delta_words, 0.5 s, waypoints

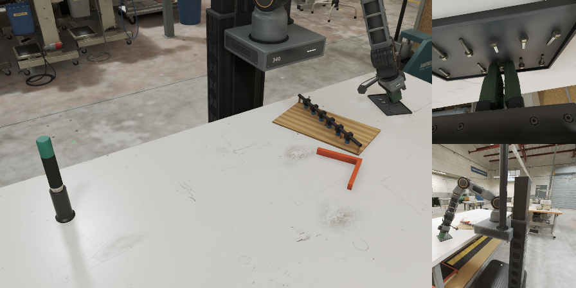R 650 710 1332, 46 88 10, -21 0 98, 6. Base. Camera 732, 0 57 82, 100 1 0

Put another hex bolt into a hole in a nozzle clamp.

R up 22 close 6 B500500500
